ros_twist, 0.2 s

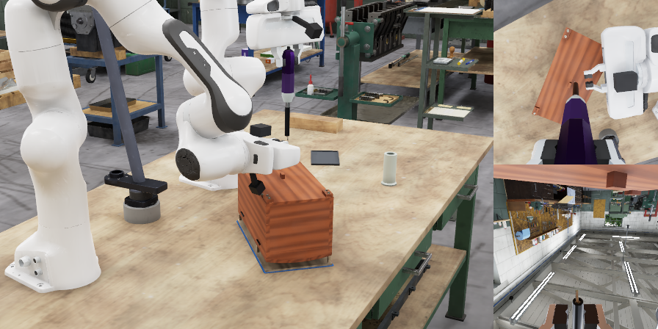R 432 -34 281, 26 96 -7, -97 26 0, 12. L 440 -2 471, 10 -4 -99, -41 -91 0, 28. Camera 1131 -1455 757, -46 83 -32, 88 48 -1

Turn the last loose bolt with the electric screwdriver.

right_twist: {linear: {x: 0.000, y: 0.000, z: 0.000}, angular: {x: 0.00, y: 0.00, z: 0.00}}
right_gripper: {position: 0.012}
left_twist: {linear: {x: 0.000, y: -0.001, z: 0.005}, angular: {x: 0.00, y: -0.05, z: 0.48}}
left_gripper: {position: 0.000}
